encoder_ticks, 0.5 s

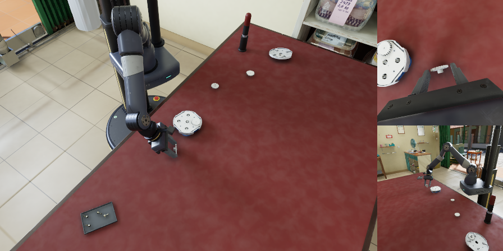R joints 26 55 77 40 54 -112, 577 -124 24, 25 46 -85, 87 -50 -1, 53. Torso joints 430. Base. Camera 1134 -415 966, -52 34 -78, 55 84 0
2346,2671,2921,2506,2665,773,53,430,0,0,2048

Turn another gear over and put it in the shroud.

2208,2650,2871,2094,2661,1178,53,430,0,0,2048
